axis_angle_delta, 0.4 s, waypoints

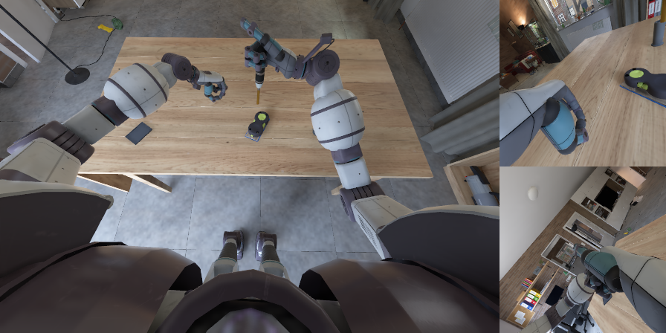R 558 54 1160, -58 81 4, 81 58 0, 0, tips 85 116 98, 32 46 78, 7 44 72. L 727 191 843, -6 -10 -99, -76 65 -2, 0, tips 24 -49 133, 28 -65 135, 9 -55 83. Base. Camera 112 3 1502, 36 2 -93, 6 -100 0

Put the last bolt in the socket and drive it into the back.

right position: 0.0 8.7 0.1; rotation: -0.36 -0.81 -0.46 1.1; thumb: -0.2 0.2 0.0; index: 0.0 0.2 -0.3; middle: 0.0 0.4 -0.3
left position: -8.5 5.2 1.7; rotation: -0.66 0.74 0.10 0.6; gripper: 0.1; thumb: 0.1 -0.2 -0.1; index: 0.0 0.2 -0.1; middle: 0.0 0.0 0.0
base: 0.1 0.0 0.0
